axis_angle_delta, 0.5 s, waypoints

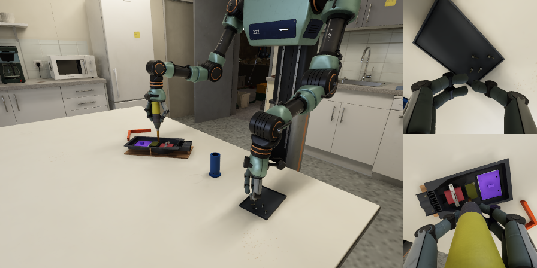R 520 -313 919, 4 -1 -100, 50 -86 3, 27, tips 0 -22 145, 12 24 146, -12 21 146. L 509 261 797, 6 -7 -100, 65 76 -1, 5, tips 0 11 129, 12 -11 131, -12 -10 131. Base. Camera 996 618 1221, -59 -73 -35, -78 63 0

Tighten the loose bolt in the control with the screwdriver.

right position: 0.1 -0.4 0.0; rotation: 0.78 0.62 0.00 2.1; gripper: 1.3; thumb: 0.0 2.5 -1.1; index: 0.0 -2.2 -0.8; middle: 0.0 -1.5 -0.5
left position: -0.1 0.0 -0.9; rotation: -0.25 0.21 -0.94 3.2; gripper: 0.5; thumb: 0.0 -0.1 0.0; index: 0.0 0.0 0.0; middle: 0.0 0.0 0.0
base: 0.0 0.0 0.0
